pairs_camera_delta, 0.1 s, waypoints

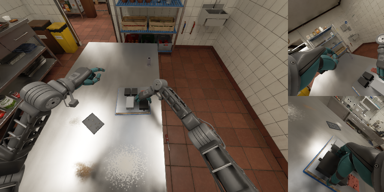R -1 51 761, 0 54 84, -100 5 -3, 87, tips 15 -4 125, 21 98 125, 3 97 125, -13 98 122. L -241 -77 497, 18 9 98, -29 96 -3, 0, tips 33 -78 94, 29 -110 121, 6 -40 64, -10 -38 58. Base. Head 0 57. Camera 1481, 0 -55 -84

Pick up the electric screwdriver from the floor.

R: position x=+4 y=-24 z=-34 rotation rx=+0.0 ry=+0.1 rz=+0.0 grip=+1 thumb thumb_x=+0 thumb_y=+0 thumb_z=+0 index index_x=+0 index_y=+0 index_z=+0 middle middle_x=+0 middle_y=+0 middle_z=+0 ring ring_x=+0 ring_y=+0 ring_z=+0 | L: position x=+0 y=+0 z=+0 rotation rx=+0.0 ry=-0.8 rz=-0.5 thumb thumb_x=+0 thumb_y=+0 thumb_z=+0 index index_x=+0 index_y=-1 index_z=+0 middle middle_x=+0 middle_y=+0 middle_z=+0 ring ring_x=+0 ring_y=+0 ring_z=+0 | base forward=+0 left=+0 turn_left=+0.0 | head pan=+0.7 tilt=+0.0
